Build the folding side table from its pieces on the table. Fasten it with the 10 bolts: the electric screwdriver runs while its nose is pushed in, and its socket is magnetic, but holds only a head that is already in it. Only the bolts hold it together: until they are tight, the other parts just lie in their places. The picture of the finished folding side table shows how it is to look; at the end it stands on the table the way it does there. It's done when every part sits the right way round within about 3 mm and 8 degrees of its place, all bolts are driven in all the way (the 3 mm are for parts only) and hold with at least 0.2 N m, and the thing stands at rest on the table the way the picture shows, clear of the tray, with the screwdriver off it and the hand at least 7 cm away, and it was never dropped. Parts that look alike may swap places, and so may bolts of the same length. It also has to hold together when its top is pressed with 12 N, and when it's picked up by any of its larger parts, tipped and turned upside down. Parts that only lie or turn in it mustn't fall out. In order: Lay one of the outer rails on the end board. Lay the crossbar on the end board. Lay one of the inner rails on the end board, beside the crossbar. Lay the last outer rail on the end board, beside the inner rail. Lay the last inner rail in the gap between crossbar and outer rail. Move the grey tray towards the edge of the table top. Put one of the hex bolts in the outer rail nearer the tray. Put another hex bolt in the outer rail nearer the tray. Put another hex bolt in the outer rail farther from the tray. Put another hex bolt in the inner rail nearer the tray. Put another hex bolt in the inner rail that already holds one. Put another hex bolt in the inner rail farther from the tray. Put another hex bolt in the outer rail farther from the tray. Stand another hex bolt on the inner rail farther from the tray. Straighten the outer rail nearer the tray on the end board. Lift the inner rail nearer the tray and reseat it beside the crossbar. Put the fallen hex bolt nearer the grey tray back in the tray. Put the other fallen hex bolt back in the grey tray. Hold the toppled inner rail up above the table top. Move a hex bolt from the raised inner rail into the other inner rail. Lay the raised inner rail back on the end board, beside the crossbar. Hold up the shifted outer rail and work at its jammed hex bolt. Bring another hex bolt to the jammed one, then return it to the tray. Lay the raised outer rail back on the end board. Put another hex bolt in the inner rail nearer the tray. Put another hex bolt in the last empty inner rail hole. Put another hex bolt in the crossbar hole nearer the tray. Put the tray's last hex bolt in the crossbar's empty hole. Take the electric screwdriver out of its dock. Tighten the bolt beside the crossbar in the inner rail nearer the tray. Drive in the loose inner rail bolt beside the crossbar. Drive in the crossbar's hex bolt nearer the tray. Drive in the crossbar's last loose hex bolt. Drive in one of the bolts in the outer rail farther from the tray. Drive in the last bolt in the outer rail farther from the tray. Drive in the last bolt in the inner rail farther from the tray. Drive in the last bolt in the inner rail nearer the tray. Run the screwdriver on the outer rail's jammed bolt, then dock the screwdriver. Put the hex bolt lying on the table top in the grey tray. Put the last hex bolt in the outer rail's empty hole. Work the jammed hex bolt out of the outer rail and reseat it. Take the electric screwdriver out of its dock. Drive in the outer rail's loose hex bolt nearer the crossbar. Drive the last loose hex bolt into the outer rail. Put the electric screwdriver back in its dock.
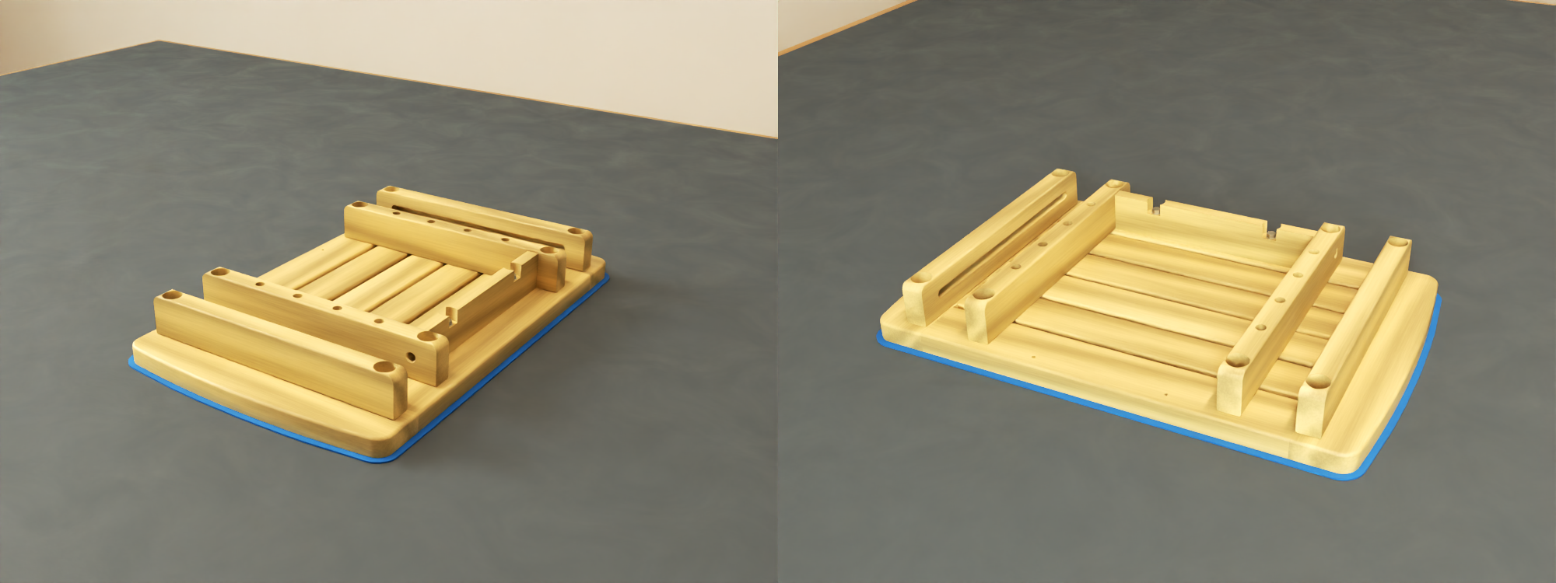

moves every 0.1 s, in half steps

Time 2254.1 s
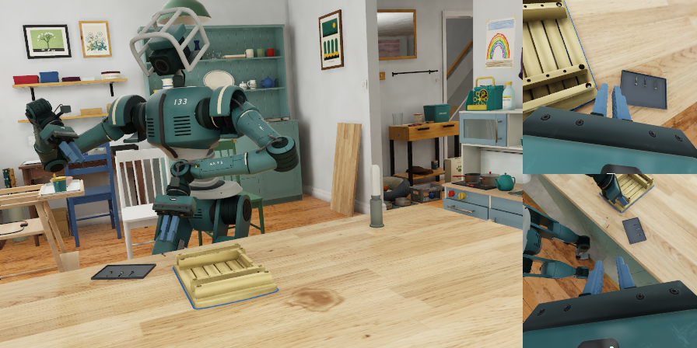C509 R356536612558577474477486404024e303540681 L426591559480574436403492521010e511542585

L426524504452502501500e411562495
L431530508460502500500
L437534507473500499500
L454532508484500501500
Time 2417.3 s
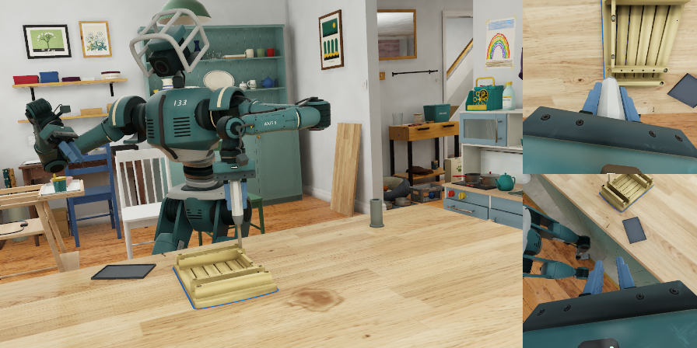C509 R355536612558577474476486404024e303540682 L479571559499600501401499488030e541514602

hold
L500508500
L500508500
L500508500
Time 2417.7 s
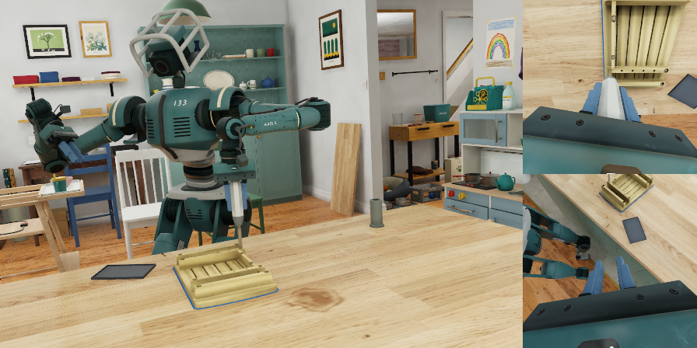C509 R355536612558577474476486404024e303540682 L479571559500600501401500488030e541514602

L500510500
hold
hold
L500510500
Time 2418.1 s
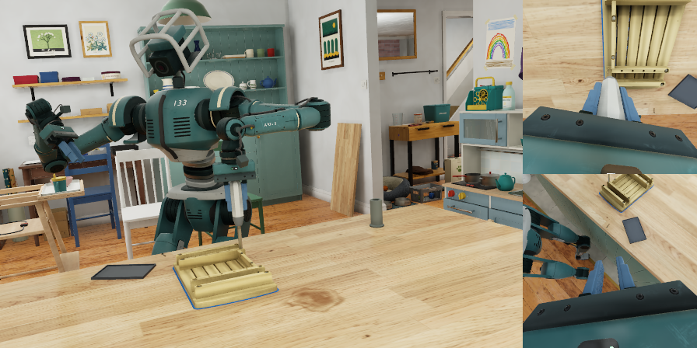C509 R355536612558577474476486404024e303540682 L479572559500600501401500488030e541514602

hold
L500510500
hold
L500510500
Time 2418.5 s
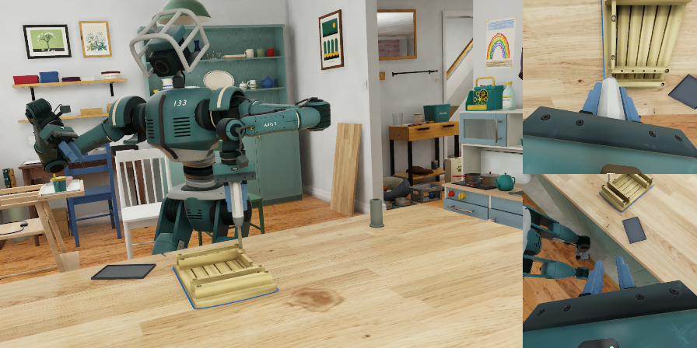C509 R355536612558577474476486404024e303540682 L479572559500600501401500488030e541515602

hold
L500512500
hold
hold
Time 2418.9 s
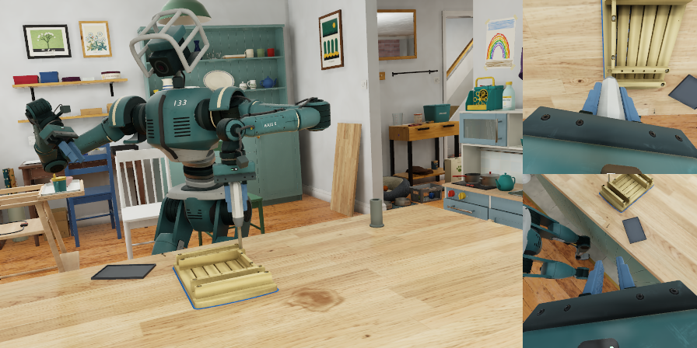C509 R355536612558577474476486404024e303540682 L479572559500600501401500488030e541515601

hold
hold
hold
hold
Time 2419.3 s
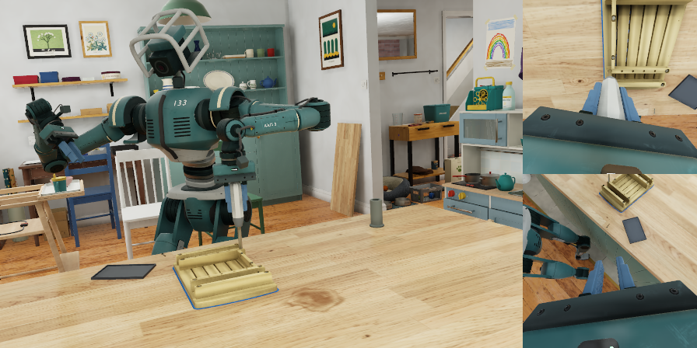C509 R355536612558577474476486404024e303540682 L479572559500600501401500488030e541515601

hold
L500512500
hold
hold
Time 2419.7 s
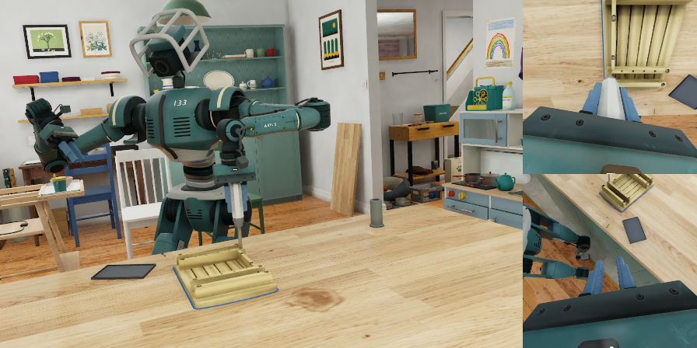C509 R355536612558577474476486404024e303540682 L479572559500600501401500488030e541515601

hold
hold
hold
hold
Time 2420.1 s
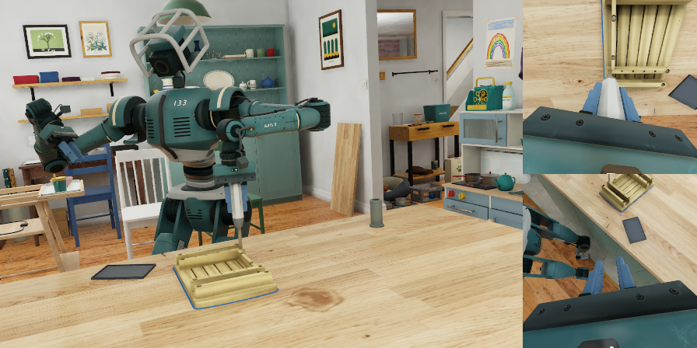C509 R355536612558577474476486404024e303540682 L479573559500600501401500488030e541515601

hold
L500512500
hold
hold
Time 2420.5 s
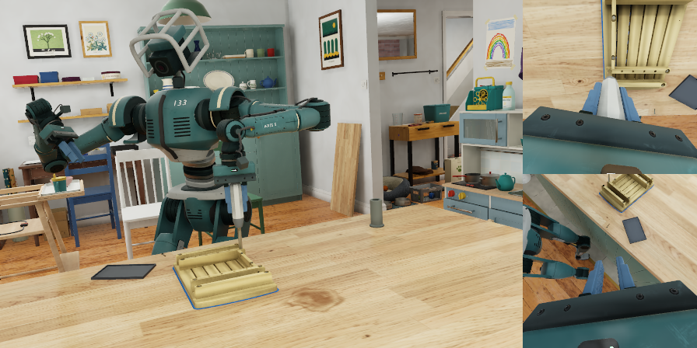C509 R355536612558577474476486404024e303540682 L479573559500600501401500488030e541515601

hold
hold
hold
hold
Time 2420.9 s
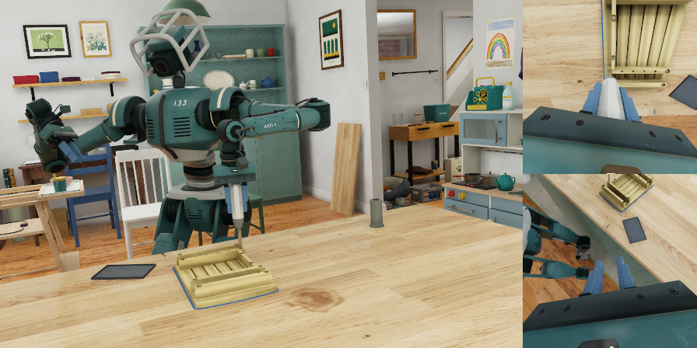C509 R355536612558577474476486404024e303540682 L479573559500600501401500488030e541515601

L500512500
hold
hold
hold
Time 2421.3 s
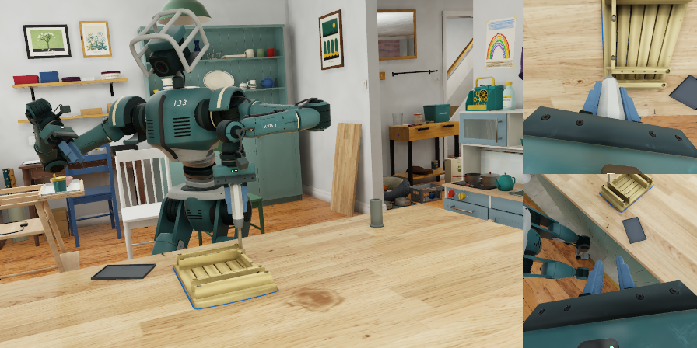C509 R355536612558577474476486404024e303540682 L479573559500600501401500488030e541515601

hold
hold
hold
hold
